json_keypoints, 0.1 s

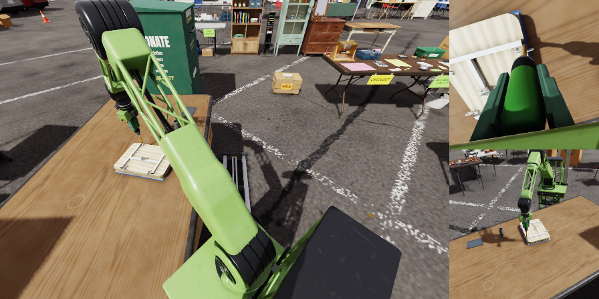R 944 -41 167, 0 0 -100, 56 -83 0, 33. Base. Camera -2 138 790, 51 -49 -71, -70 -72 0
{"arm": {"points": [943.8, -41.7, 287.2, 928.9, -19.6, 167.3, 958.4, -63.3, 167.2]}, "base": [0.0, 0.0, 0.000]}

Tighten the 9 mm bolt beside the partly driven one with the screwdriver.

{"arm": {"points": [942.2, -42.0, 286.2, 936.5, -33.0, 166.2, 948.0, -50.0, 166.1]}}
